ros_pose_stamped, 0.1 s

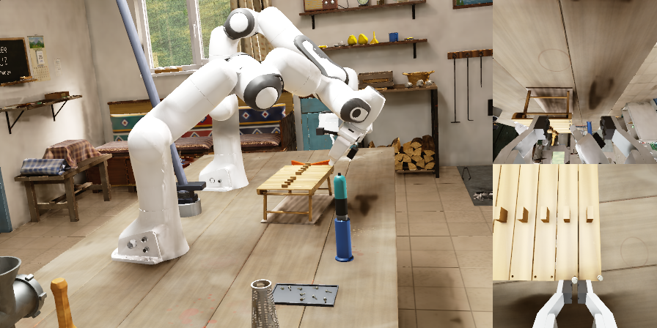R 505 137 137, -57 5 -82, 12 99 -2, 6. L 531 337 164, -5 -42 -91, 99 -11 0, 60. Camera 720 -1784 579, -26 94 -22, 97 24 -9
right_pose: {position: {x: 0.5047, y: 0.1370, z: 0.1371}, orientation: {x: -0.058, y: -0.953, z: -0.009, w: 0.299}}
right_gripper: {position: 0.0061}
left_pose: {position: {x: 0.5310, y: 0.3369, z: 0.1643}, orientation: {x: 0.728, y: 0.652, z: -0.159, w: 0.143}}
left_gripper: {position: 0.0601}

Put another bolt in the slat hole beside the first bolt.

right_pose: {position: {x: 0.5057, y: 0.1370, z: 0.1341}, orientation: {x: -0.059, y: -0.952, z: -0.007, w: 0.300}}
right_gripper: {position: 0.0000}
